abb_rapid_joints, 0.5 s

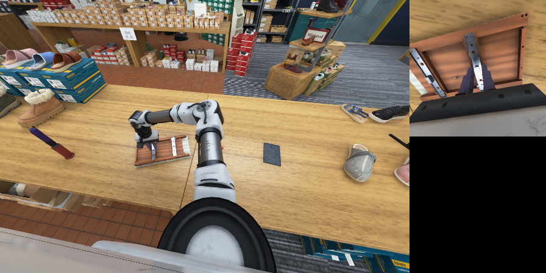R joints -3 91 -110 83 -86 70 63, 661 388 47, 0 -1 -100, -37 93 -1, 19. Torso joints 678. Base. Head 9 50. Camera 246 12 705, 64 10 -77, 16 -99 0
MoveAbsJ [-3.3,91.0,-110.3,82.7,-86.1,70.3,63.3], vmax, fine, tool0;
g_MoveTo 18.8;
Set_torso [677.6];
Set_base [0.0,0.0,0.0];
Set_head [9.0,49.9];

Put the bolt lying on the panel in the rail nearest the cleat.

MoveAbsJ [-0.2,93.1,-109.1,84.2,-83.5,70.8,80.7], vmax, fine, tool0;
g_MoveTo 10.8;
Set_base [0.0,0.2,0.0];
